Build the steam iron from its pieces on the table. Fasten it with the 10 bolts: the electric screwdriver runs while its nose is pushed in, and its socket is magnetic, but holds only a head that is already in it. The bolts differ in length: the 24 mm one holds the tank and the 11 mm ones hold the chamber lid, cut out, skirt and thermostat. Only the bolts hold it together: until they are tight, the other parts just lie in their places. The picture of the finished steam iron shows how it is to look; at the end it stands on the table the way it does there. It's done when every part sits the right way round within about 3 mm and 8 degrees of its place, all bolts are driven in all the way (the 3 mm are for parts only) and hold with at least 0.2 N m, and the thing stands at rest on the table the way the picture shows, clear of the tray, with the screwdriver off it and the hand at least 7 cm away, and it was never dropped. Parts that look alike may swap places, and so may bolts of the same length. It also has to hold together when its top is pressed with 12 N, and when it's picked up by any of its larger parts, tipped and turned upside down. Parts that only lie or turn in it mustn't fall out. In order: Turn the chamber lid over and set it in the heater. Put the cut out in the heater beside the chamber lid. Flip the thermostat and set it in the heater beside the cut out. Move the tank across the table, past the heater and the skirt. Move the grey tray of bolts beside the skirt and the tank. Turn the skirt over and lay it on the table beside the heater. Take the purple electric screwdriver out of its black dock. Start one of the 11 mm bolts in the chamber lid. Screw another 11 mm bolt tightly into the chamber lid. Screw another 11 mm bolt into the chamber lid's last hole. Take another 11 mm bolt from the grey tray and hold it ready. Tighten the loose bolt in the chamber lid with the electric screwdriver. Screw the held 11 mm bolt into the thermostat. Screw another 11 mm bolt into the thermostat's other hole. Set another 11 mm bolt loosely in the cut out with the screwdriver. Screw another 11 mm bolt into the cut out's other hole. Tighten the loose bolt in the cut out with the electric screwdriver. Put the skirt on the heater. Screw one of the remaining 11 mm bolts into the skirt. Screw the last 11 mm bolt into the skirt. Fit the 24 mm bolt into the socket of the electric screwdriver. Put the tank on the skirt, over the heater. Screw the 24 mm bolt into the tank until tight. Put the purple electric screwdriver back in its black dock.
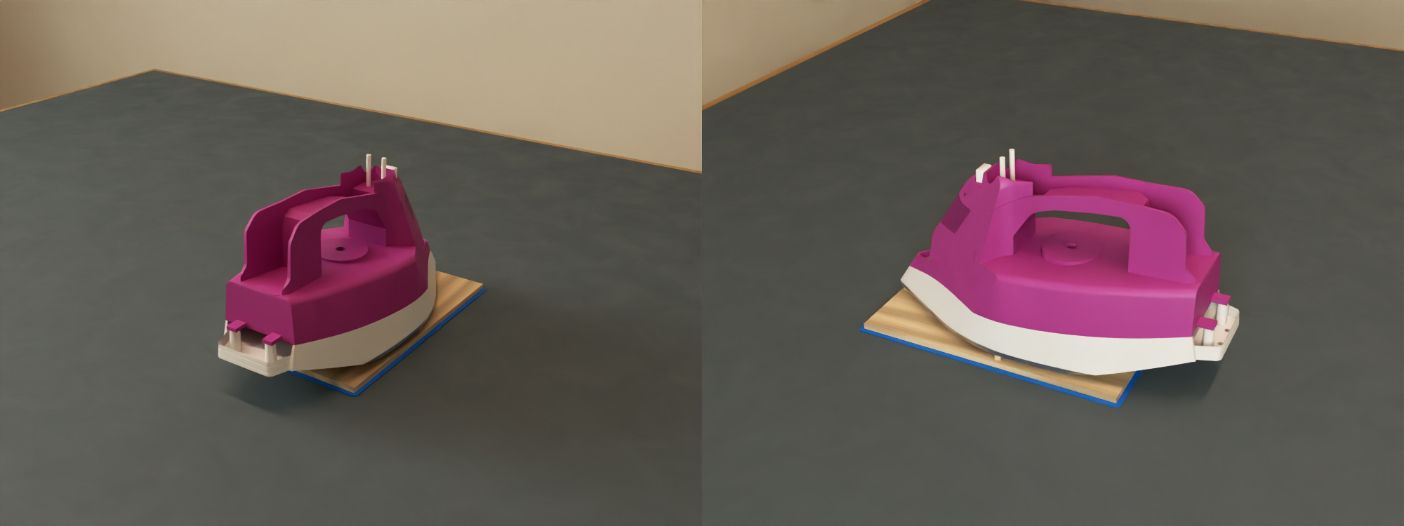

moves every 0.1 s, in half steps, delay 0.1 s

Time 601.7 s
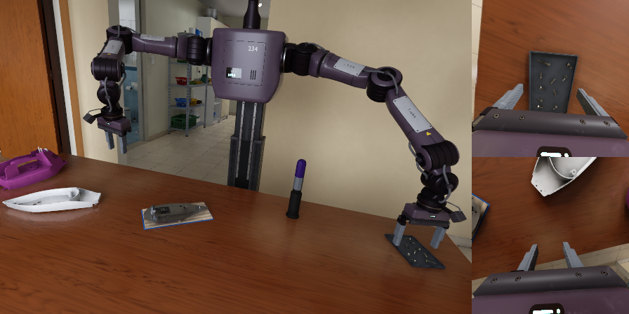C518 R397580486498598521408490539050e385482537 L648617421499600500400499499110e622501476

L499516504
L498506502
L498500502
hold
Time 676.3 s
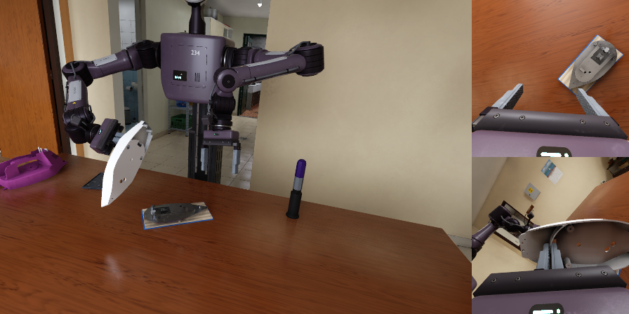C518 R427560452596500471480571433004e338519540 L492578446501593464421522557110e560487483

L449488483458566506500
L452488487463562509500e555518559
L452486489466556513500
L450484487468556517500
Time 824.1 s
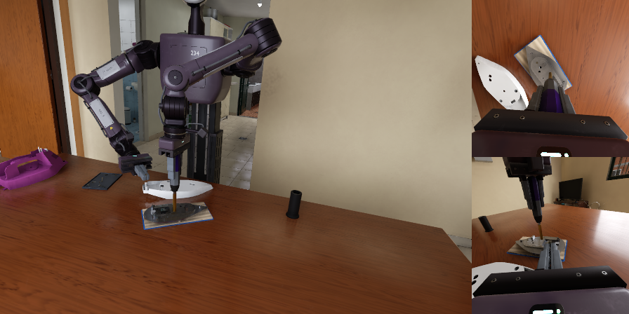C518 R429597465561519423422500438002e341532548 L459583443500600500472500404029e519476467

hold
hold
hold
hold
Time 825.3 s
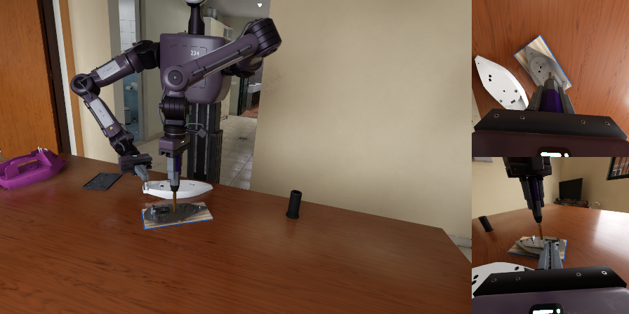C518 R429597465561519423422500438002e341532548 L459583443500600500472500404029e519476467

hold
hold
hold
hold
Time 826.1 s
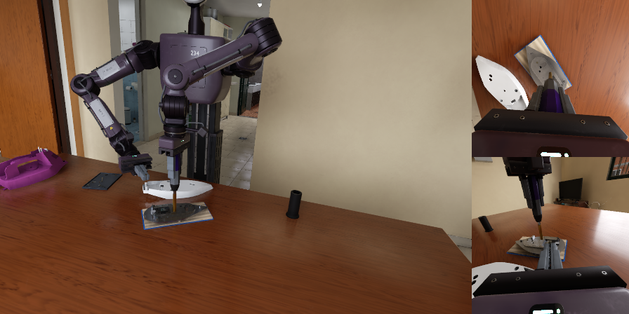C518 R429597465561519423422501438002e341532548 L459583443500600500472500404029e520475467

L477446521
L453448541
L436446549
L430446550e450474505
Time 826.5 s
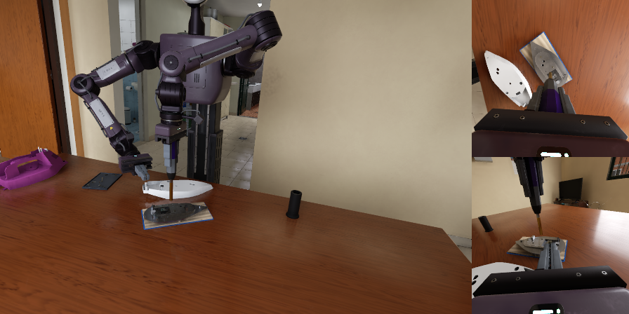C518 R430597465561520423422500438002e340532548 L454573447500600500472500404029e518470469

L431446554
L431446554
L436450551
L445456544
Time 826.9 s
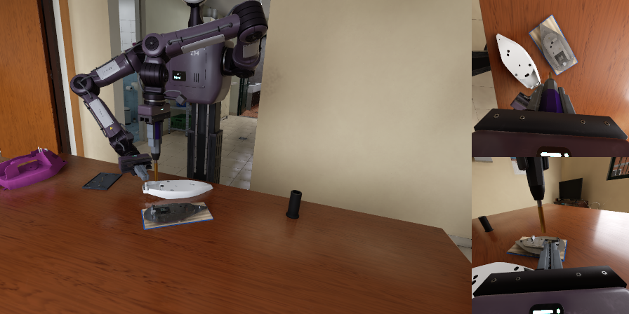C518 R429597465561519423422500438002e341532548 L438562458500600500472500404029e507465470

L460468532
L475478522
L487486512
hold
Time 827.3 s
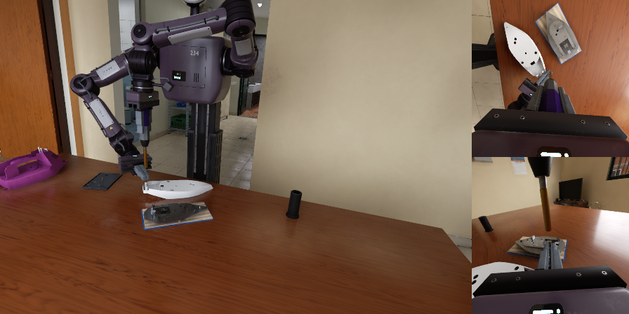C518 R429597465561519423422501438002e341532548 L429555466500600500472500404029e500462472

hold
hold
hold
R500498502500500500509
hold
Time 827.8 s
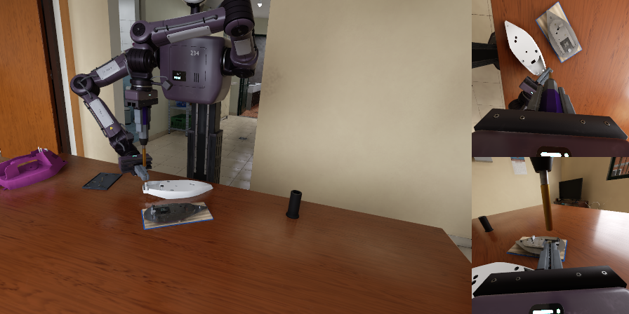C518 R429597465561519423422500438002e341532548 L428554466500600500472500404029e499462472

hold
hold
R504500501498500500509
hold
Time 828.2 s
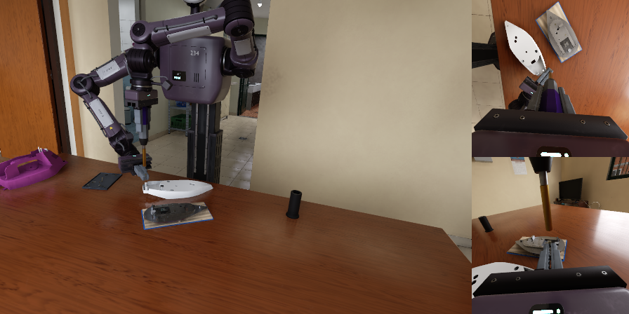C518 R429597465561519423422501438002e341532548 L428554466500600500472500404029e499462472

R502498502
R500498502500500502509
hold
hold
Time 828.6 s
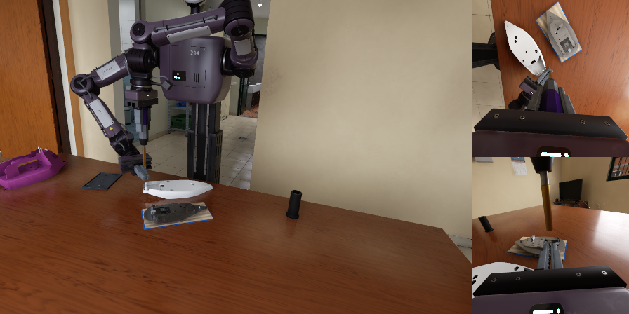C518 R429597465561519423422500438003e341532548 L428554466500600500472500404029e499462472

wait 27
L504502501
L508516501e498504498
L510526499
L506524499
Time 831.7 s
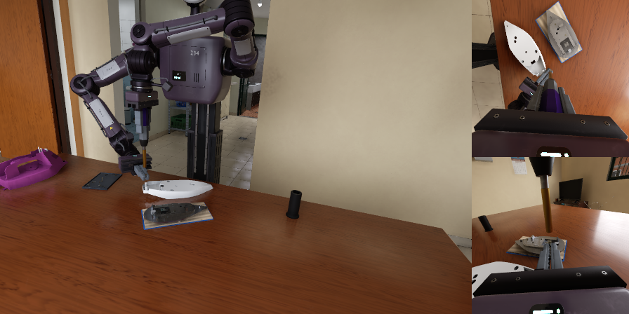C518 R429597465561519423422500438003e341532548 L429556466500600500472500404029e499462472

L506516499
L504508499
R502498502 L504506501
L502504502
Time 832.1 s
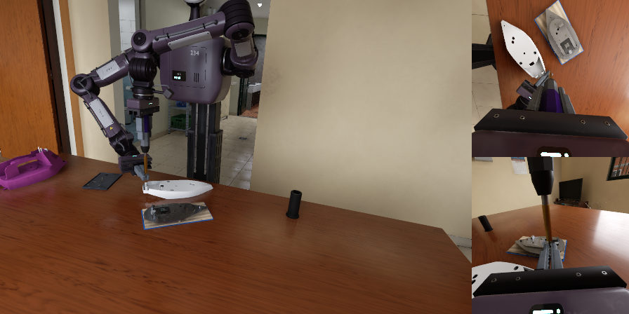C518 R429597465561519423422500438003e341532548 L429561465500600500472500404029e499464471

L502504502
L504506501
R502496500498500498500 L504506501
R504494499493500493500
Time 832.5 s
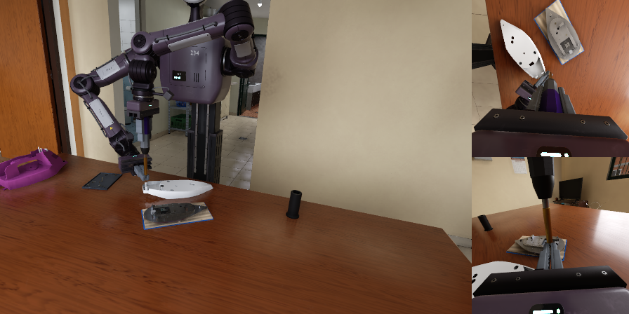C518 R429597465561520423422500438003e341532548 L429562465500600500472500404029e499465470

R504492499487500490509
R504494499485500490500
R504494499485500490500
R502494500486498488500
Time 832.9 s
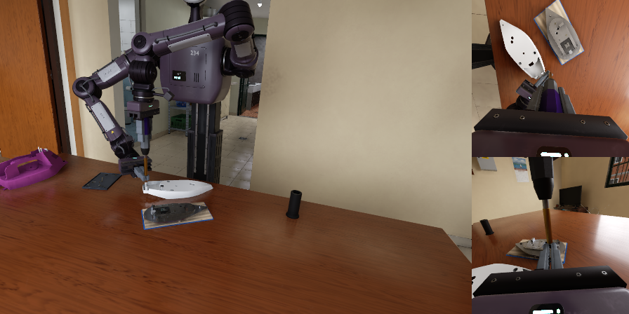C518 R429597465562511422422500438003e343535548 L429562465500600500472500404029e499465470

R502494502487498490500
R502496502
hold
hold
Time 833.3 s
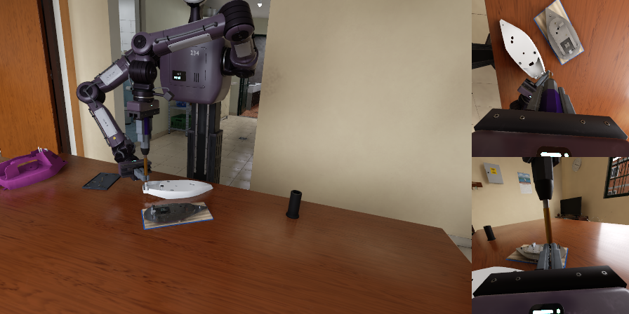C518 R429597464563501422422500437003e346539548 L429562465500600500472500404029e499465470

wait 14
L502504502
L502506502
L503506504
L504506503
hold
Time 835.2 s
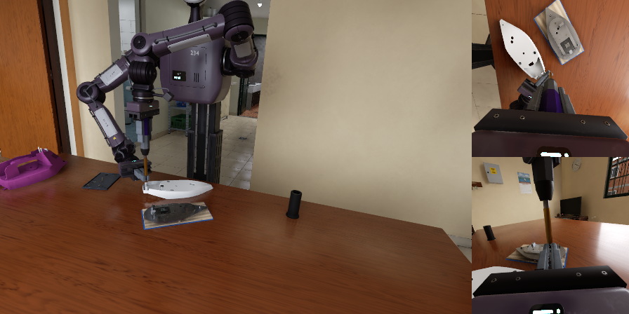C518 R429597464563501422422500437003e346539548 L429563465500600500472500404029e499466470

hold
L502502502
hold
hold
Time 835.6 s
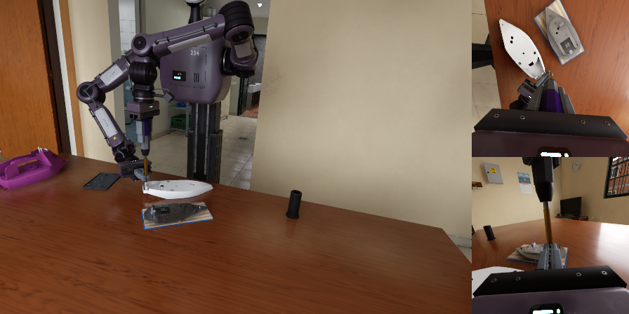C518 R430597464563501422422500437003e346539548 L429563465500600500472500404029e499466470

hold
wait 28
L504498503
R502496502498500498514 L504496503
R502496502498500498513 L502496502
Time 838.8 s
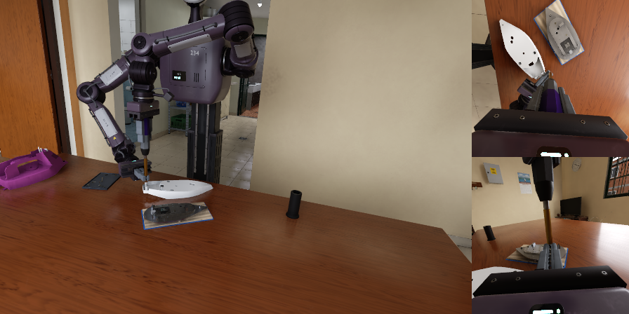C518 R430597464563501422422500437003e346539548 L429562465500600500472500404029e499466470

L502498502
R502498500500500500500
hold
L502498502
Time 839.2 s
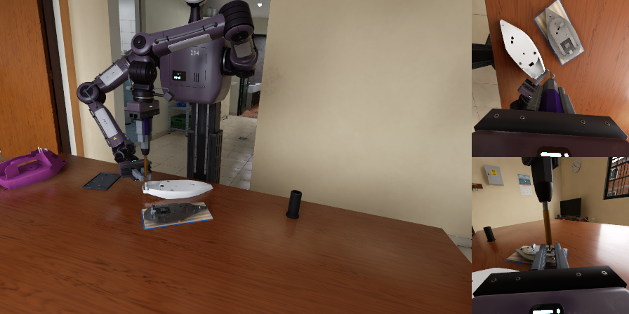C518 R430596464563500422422500437016e346539548 L429563465500600500472500404029e499466470

R497502510 L502494502
R487506522e495494505 L502490502
R480508529 L502488502
R479506527 L503488504
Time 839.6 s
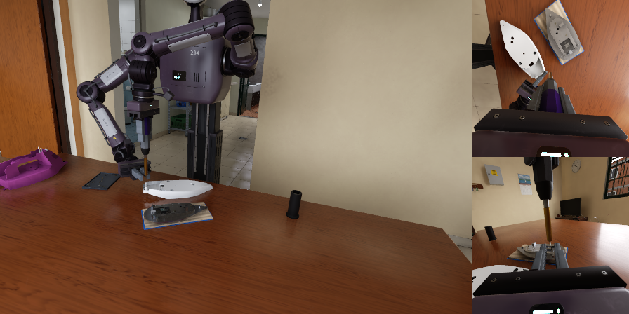C518 R428597467563500422422500437016e346539549 L429562465500600500472500404029e499465470

R483506522510502497500 L510492499
R482504517527504488500 L525500489
R478506515545506478497 L545510478
R470508518562508467509 L564518469
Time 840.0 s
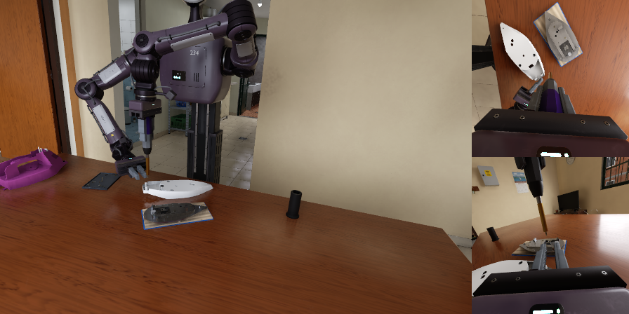C518 R423599471561507421421514440016e342536552 L433562463500600500472500404029e501465470

R463510523576514462500 L578522461e556506496
R457512526581520459500 L583524457
R455512526581528459500 L577526459
R455512528582534461497e473446528 L564532469
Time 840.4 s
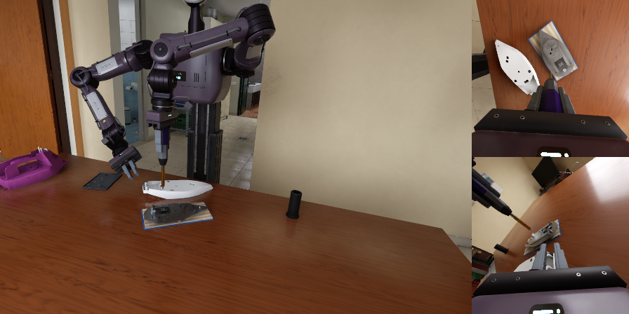C518 R414601476557534425427563473015e334525560 L449567454500600500472500404029e514467469

R457510528580540463500 L542534480
R455510528578546465500 L519530491e501512496
R454510530574550468497 L506520499
R454510530573556470500 L500508502
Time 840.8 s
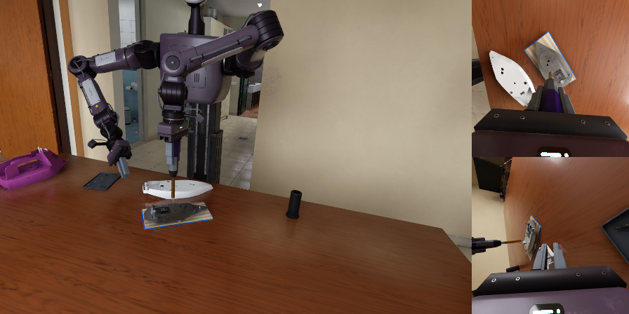C518 R404604482548561437450578538007e329514567 L457575450500600500472500404029e520470469

R454510530571562474500
R454508530568568479500
R456508530562572484500
R454508530561576488500
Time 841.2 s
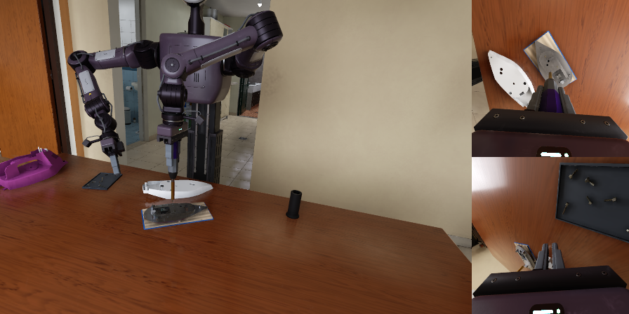C518 R393606489535582454495550586007e328509570 L456576450500600500472500404029e520471468

R454508530557578492500
R454508530552582497500e503502461
R454506530549584504500
R454504530545586508500
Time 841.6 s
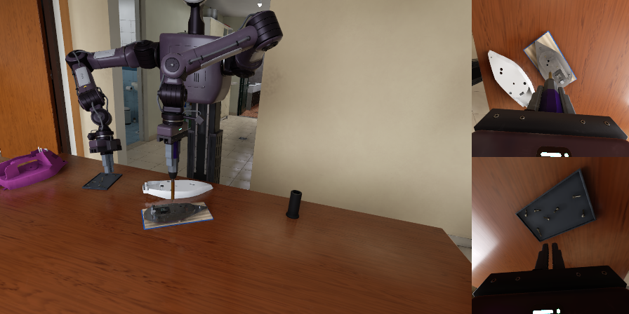C518 R383608496517595475552513585007e328508566 L456576450500600500472500404029e520471468

R458508530540582511500
R465518527532572512500
R476526519524552511500
R491530511513526506500
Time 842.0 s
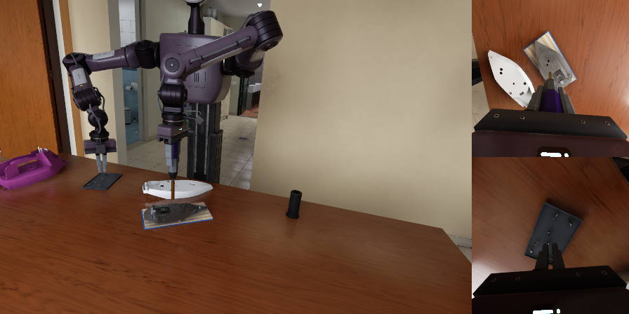C518 R373611501501600497590500545007e329511558 L456576450500600500472500404029e520471468

R501526504
R502512502500500500500
hold
hold
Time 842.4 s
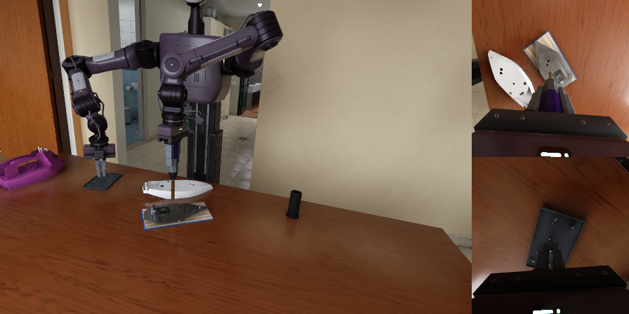C518 R373615502500600500592500539007e331514554 L456576450500600500472500404029e520471468

hold
hold
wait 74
R502502502 L502498502
R500512502 L502508502
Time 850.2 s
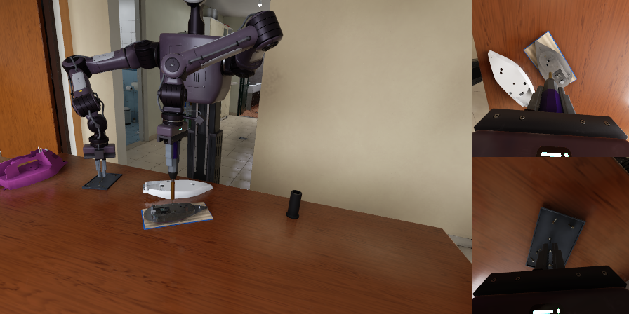C518 R373615502500600500592500539007e331514554 L456576450500600500472500404029e520471468

R500522502498502500500 L502516502
R502522502 L502516502
R502516502500502500493 L503510504
R502508502e503500490 L503504504
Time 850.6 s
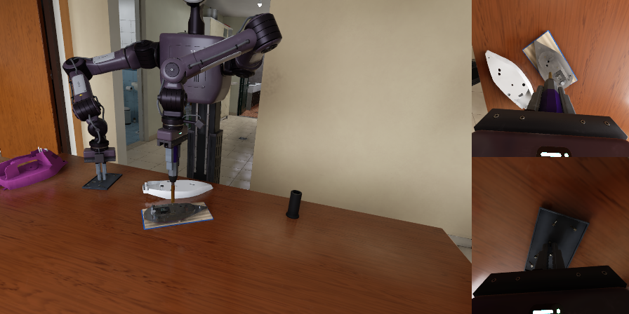C518 R372619502500600499593500538007e331515554 L456579450500600500472500404029e519472468

L502502502
R502500502 L502502502
L500502502
hold
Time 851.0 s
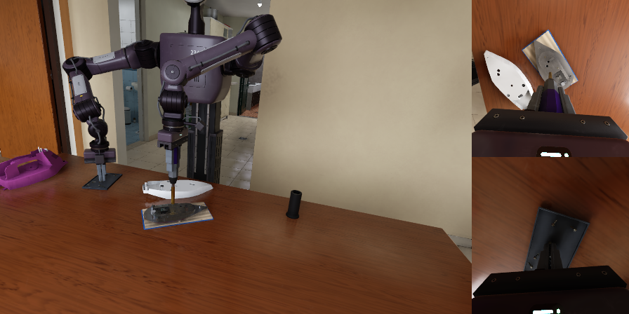C518 R373620502500600500593500537002e331515553 L456580450500600500472500404029e519473468

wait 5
L502498502
hold
hold
hold
R500496502
R500486502 L502498502
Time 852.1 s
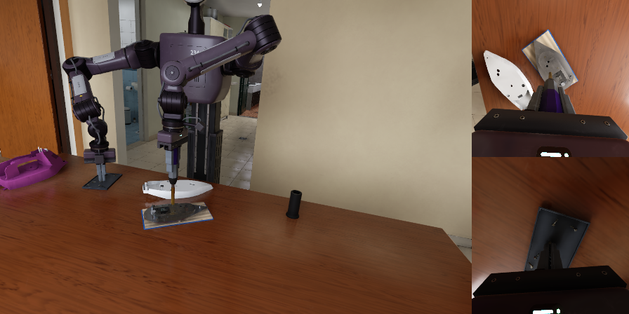C518 R373620502500600500593500537002e331515553 L456581450500600500472500404029e519473467

R502476502 L502500502
R502474502 L503502504
R502476502 L503502504
R502478502 L502500502
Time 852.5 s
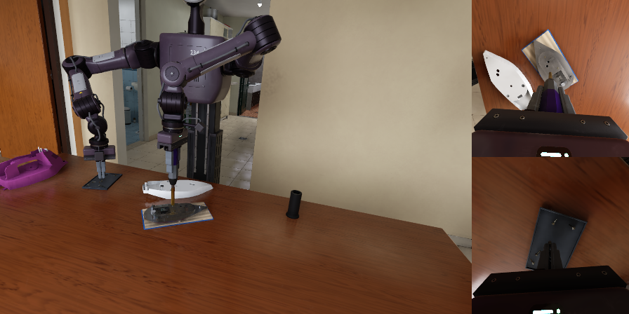C518 R373616502500600500593500537002e331513554 L456581450500600500472500404029e519474467

R502482500 L502500502
R502490502
hold
hold
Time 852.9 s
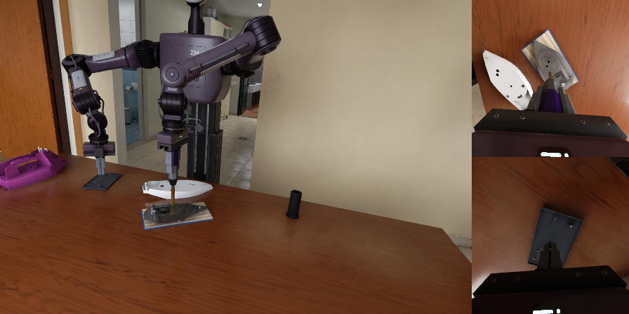C518 R373613502500600500593500537002e330512555 L456582450500600500472500404029e519474467

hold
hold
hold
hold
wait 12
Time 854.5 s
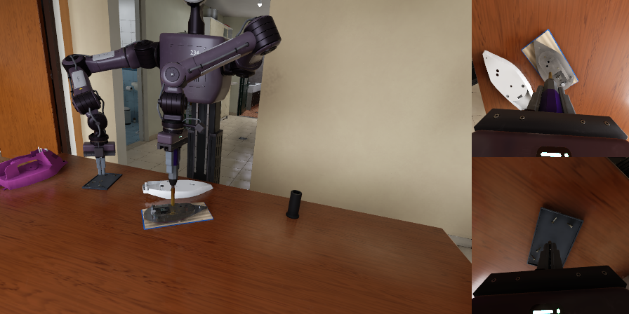C518 R373613502500600500593500537002e330512555 L456582450500600500472500404029e519474467

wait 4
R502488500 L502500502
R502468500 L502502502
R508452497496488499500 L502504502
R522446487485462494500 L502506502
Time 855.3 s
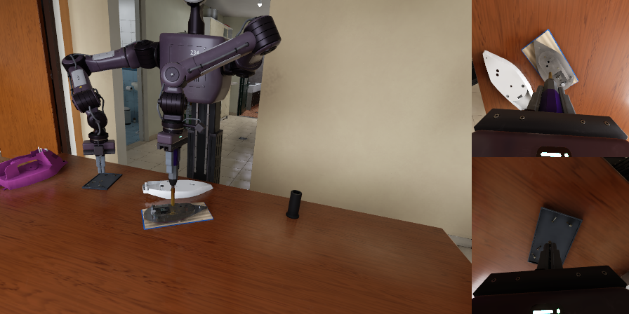C518 R373610502500600499593500537002e330511555 L456582450500600500472500404029e519474467

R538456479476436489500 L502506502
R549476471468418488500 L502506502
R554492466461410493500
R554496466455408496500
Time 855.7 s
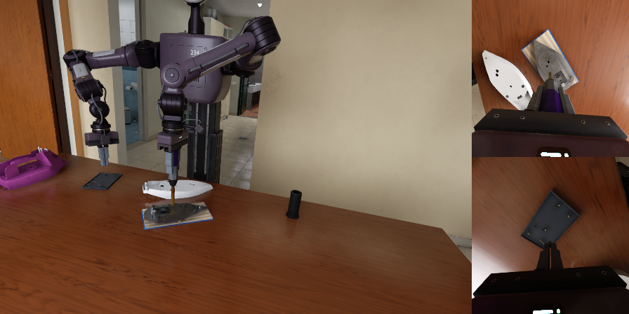C518 R380601497510598485568504573002e328507561 L456582450500600500472500404029e519474467

R554496468452410500500 L502506502
R554496468448414505500e498496516
R556494468443416512500
R556494466440418516500
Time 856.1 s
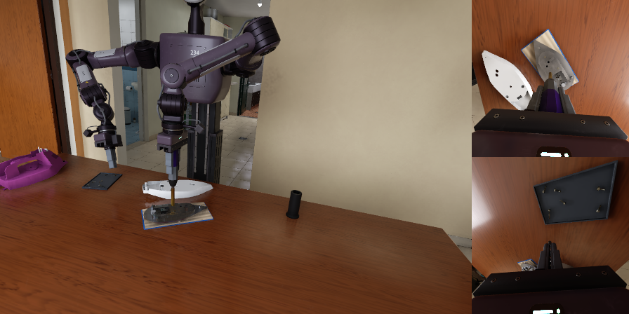C518 R391601490527589465508535593002e327507567 L456582450500600500472500404029e518475467

R554496468436422521500 L502506502
R552494469432428523500
R555492470429432528500
R555492470426436532500
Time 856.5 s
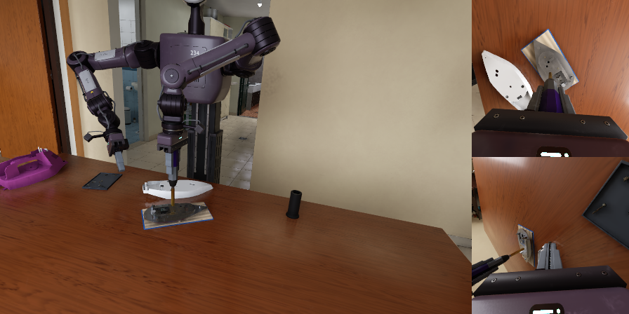C518 R403599483542573446453568556002e328510567 L456583450500600500472500404029e518475467

R553492471424442536500
R553492471420448539500e515540464
R555492470419454541500 L502506502
R553490471417460545500
